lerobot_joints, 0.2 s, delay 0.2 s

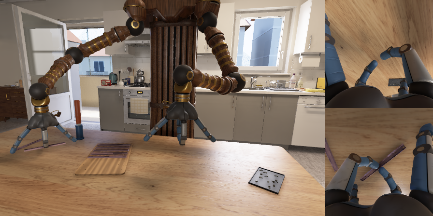R joints 67 64 -111 74 69 -64 -30, 637 -526 25, 0 0 -100, 68 73 0, 7, tips 0 -13 163, 133 0 168, 0 13 164, -132 0 168. L joints 47 36 -81 97 36 -101 55, 628 158 110, 0 0 -100, -97 -26 0, 19, tips 0 19 163, 146 0 157, 0 -19 163, -140 0 163. Torso joints 492. Base. Camera 1362 241 408, -96 -21 -20, -22 98 1
{"right_j1.pos": 66.9, "right_j2.pos": 64.5, "right_j3.pos": -111.3, "right_j4.pos": 73.8, "right_j5.pos": 68.7, "right_j6.pos": -64.1, "right_j7.pos": -30.2, "right_grip.pos": 4, "right_thumb_x.pos": 0.0, "right_thumb_y.pos": -13.3, "right_thumb_z.pos": 162.9, "right_index_x.pos": 132.9, "right_index_y.pos": 0.3, "right_index_z.pos": 168.3, "right_middle_x.pos": -0.3, "right_middle_y.pos": 13.2, "right_middle_z.pos": 163.6, "right_ring_x.pos": -131.7, "right_ring_y.pos": -0.1, "right_ring_z.pos": 168.2, "left_j1.pos": 46.7, "left_j2.pos": 35.6, "left_j3.pos": -80.9, "left_j4.pos": 96.9, "left_j5.pos": 35.7, "left_j6.pos": -100.5, "left_j7.pos": 55.0, "left_grip.pos": 10, "left_thumb_x.pos": 0.0, "left_thumb_y.pos": 19.0, "left_thumb_z.pos": 163.2, "left_index_x.pos": 146.3, "left_index_y.pos": 0.0, "left_index_z.pos": 157.0, "left_middle_x.pos": 0.0, "left_middle_y.pos": -19.3, "left_middle_z.pos": 163.0, "left_ring_x.pos": -139.9, "left_ring_y.pos": 0.2, "left_ring_z.pos": 162.8, "t1.pos": 491.6, "forward.pos": 0.0, "left.pos": 0.0, "turn_left.pos": 0.0}

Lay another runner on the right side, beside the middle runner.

{"right_j1.pos": 65.6, "right_j2.pos": 66.4, "right_j3.pos": -112.8, "right_j4.pos": 77.9, "right_j5.pos": 69.5, "right_j6.pos": -64.1, "right_j7.pos": -38.9, "right_grip.pos": 0, "right_thumb_x.pos": 0.0, "right_thumb_y.pos": -11.3, "right_thumb_z.pos": 161.8, "right_index_x.pos": 137.7, "right_index_y.pos": 0.3, "right_index_z.pos": 165.3, "right_middle_x.pos": -0.3, "right_middle_y.pos": 9.2, "right_middle_z.pos": 161.4, "right_ring_x.pos": -131.9, "right_ring_y.pos": -0.1, "right_ring_z.pos": 167.9, "left_j1.pos": 46.6, "left_j2.pos": 35.6, "left_j3.pos": -80.8, "left_j4.pos": 97.0, "left_j5.pos": 35.8, "left_j6.pos": -100.7, "left_j7.pos": 55.1, "left_grip.pos": 9, "left_thumb_x.pos": 0.0, "left_thumb_y.pos": 18.2, "left_thumb_z.pos": 163.2, "left_index_x.pos": 146.4, "left_index_y.pos": 0.0, "left_index_z.pos": 156.9, "left_middle_x.pos": 0.0, "left_middle_y.pos": -19.4, "left_middle_z.pos": 162.9, "left_ring_x.pos": -145.5, "left_ring_y.pos": 0.2, "left_ring_z.pos": 157.2, "t1.pos": 489.8, "forward.pos": -0.1, "left.pos": 0.0, "turn_left.pos": 0.0}
